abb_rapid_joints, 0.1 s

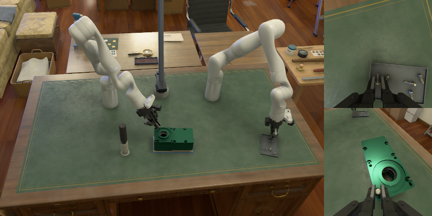R joints -14 31 -48 138 1 -8 41, 373 -73 125, 24 52 -82, 91 -42 0, 11. L joints -33 39 -5 108 18 30 -62, 450 584 49, 3 14 -99, 97 -26 0, 10. Camera 1457 -208 1349, -70 10 -71, 12 99 2
T_ROB_R: MoveAbsJ [-14.2,31.0,-47.9,138.4,0.9,-7.9,40.6], vmax, fine, tool0;
T_ROB_R: g_MoveTo 10.5;
T_ROB_L: MoveAbsJ [-32.9,38.6,-5.2,107.7,18.3,29.7,-61.8], vmax, fine, tool0;
T_ROB_L: g_MoveTo 10.0;

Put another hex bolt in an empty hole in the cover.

T_ROB_R: MoveAbsJ [-13.1,32.2,-46.6,138.9,1.1,-9.7,40.9], vmax, fine, tool0;
T_ROB_R: g_MoveTo 0.2;
T_ROB_L: MoveAbsJ [-33.3,40.1,-4.8,107.4,18.7,28.3,-61.4], vmax, fine, tool0;
